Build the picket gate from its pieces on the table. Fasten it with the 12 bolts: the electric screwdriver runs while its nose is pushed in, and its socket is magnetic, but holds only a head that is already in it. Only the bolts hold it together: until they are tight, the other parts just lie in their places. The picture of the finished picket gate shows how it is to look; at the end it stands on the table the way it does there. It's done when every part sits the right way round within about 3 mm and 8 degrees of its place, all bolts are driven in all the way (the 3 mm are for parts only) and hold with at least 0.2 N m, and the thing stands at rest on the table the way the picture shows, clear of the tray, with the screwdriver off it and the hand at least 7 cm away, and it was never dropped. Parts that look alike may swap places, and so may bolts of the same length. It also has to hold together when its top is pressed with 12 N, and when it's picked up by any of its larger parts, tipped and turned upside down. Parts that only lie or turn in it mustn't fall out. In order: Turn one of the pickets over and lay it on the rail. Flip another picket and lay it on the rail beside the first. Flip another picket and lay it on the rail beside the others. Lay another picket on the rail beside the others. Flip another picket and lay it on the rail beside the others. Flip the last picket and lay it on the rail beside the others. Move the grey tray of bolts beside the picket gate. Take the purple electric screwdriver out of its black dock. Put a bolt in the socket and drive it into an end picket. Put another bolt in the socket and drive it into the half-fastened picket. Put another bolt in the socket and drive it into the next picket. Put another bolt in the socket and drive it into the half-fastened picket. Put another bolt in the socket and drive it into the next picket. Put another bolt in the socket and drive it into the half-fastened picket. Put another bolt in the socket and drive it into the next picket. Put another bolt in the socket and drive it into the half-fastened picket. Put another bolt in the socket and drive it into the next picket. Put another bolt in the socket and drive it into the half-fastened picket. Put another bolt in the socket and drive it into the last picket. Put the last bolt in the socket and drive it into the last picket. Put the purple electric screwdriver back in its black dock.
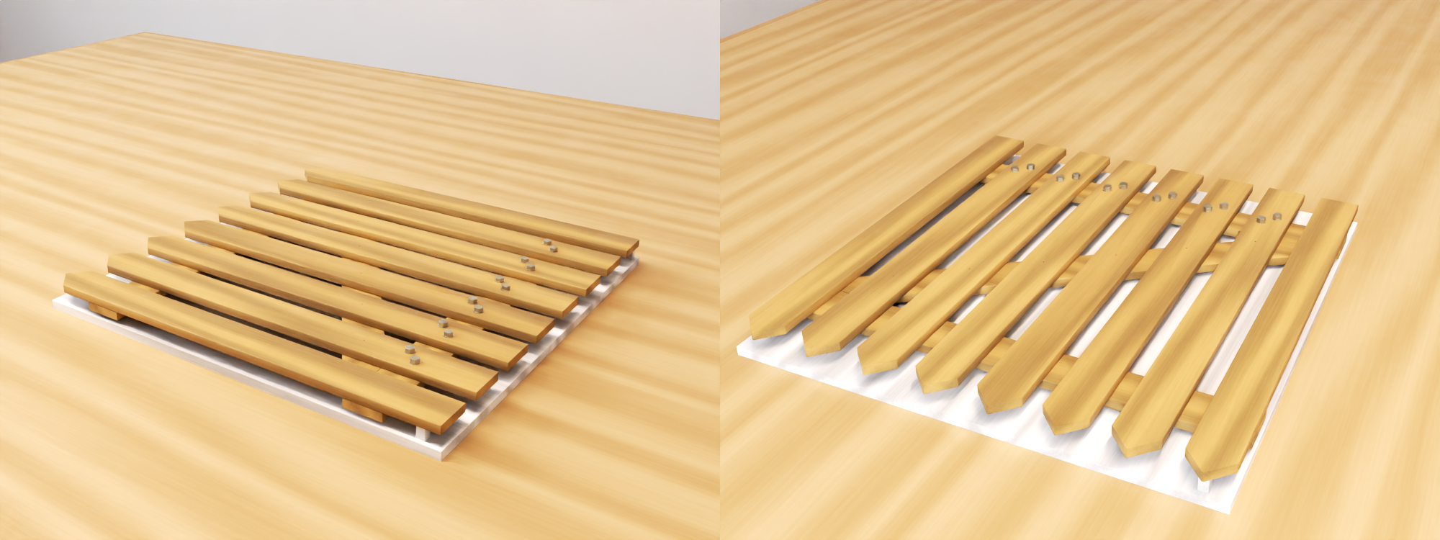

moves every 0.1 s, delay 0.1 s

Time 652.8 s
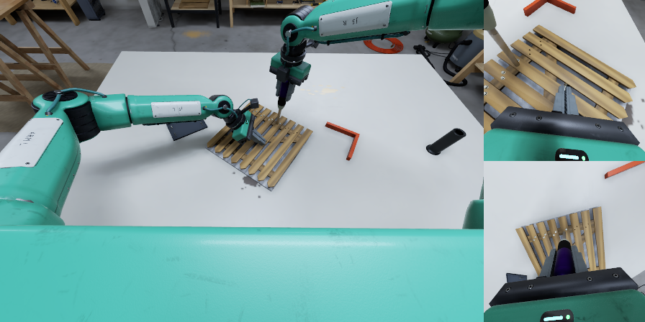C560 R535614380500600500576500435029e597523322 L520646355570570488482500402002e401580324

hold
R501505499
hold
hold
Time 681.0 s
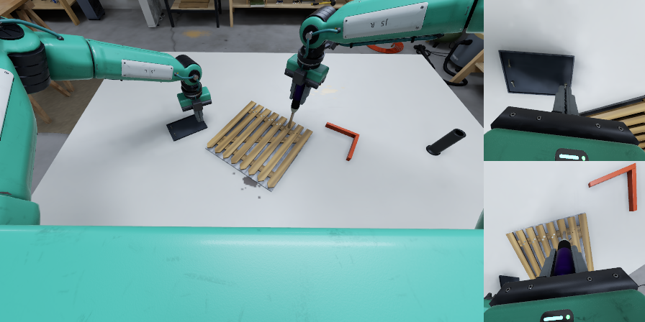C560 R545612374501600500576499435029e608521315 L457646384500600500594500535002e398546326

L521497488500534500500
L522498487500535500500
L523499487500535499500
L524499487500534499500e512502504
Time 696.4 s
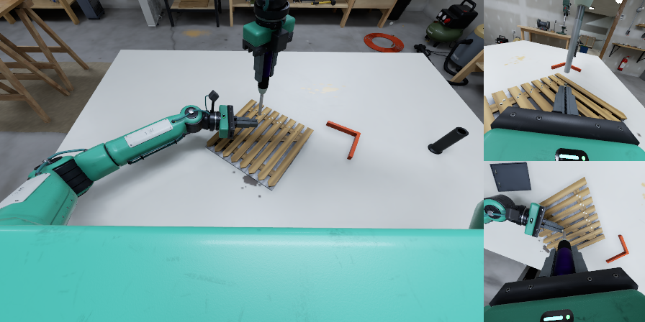C560 R513581361500600500579500562029e595512318 L512625361598517508508500400002e385610299

R500504498
hold
hold
R501498499
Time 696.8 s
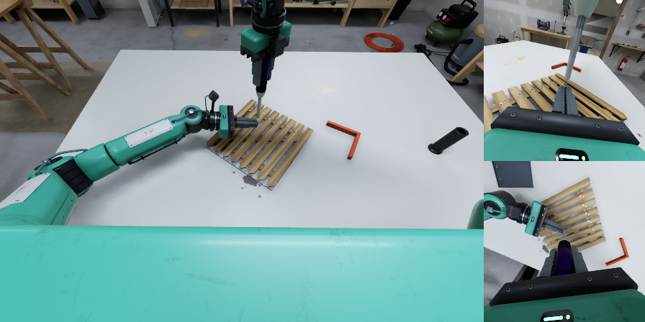C560 R512584360500600500577500564029e594513318 L512625361598517508508500400002e385610299

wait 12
R500499499
R500500499
R500503499
R500505499
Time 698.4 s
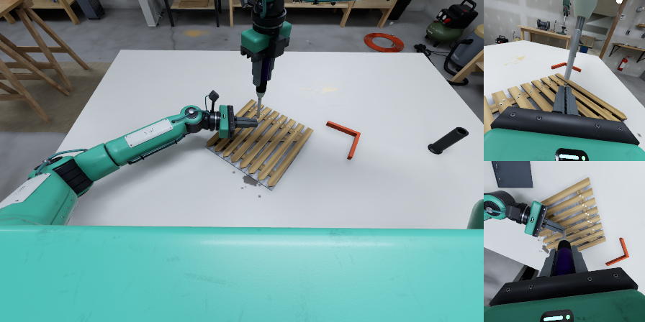C560 R512584361500600500577500564029e594513318 L512625361598517508508500400002e385610299

R500505499
R499504498
R499503498
R500501499
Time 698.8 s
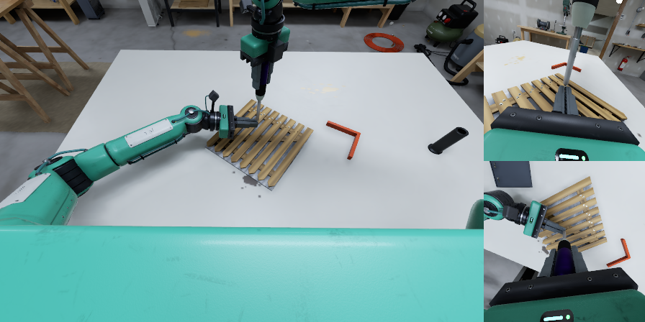C560 R512587360500600500577500564029e594514319 L512625361598517508508500400002e385610299

hold
R501500499
hold
hold
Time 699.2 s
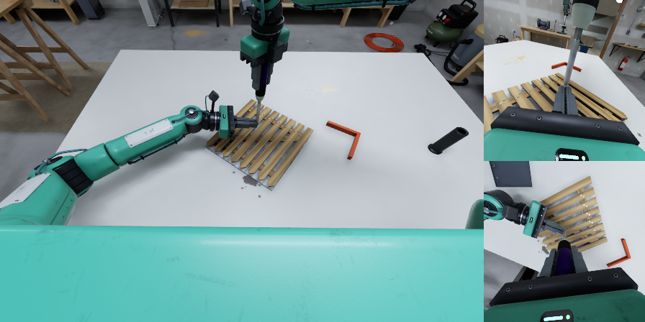C560 R512587361500600500577500564029e594515319 L512626361598517508508500400002e385610299

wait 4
R500500499500501500500
R500499499500504500500
R500499499500510500500
R500498499501522501500
R499498499501533500500
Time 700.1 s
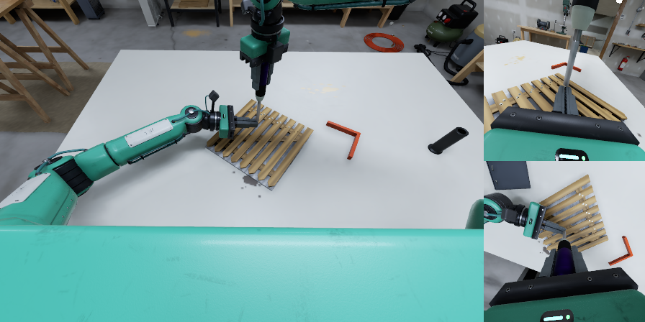C560 R512587361500600500581500558029e594514319 L513625361598517508508500400002e385610299

R499498499501538500500e493490498
R499499499500540500500
R500498500500540501500
R500498500501540500500e492489497
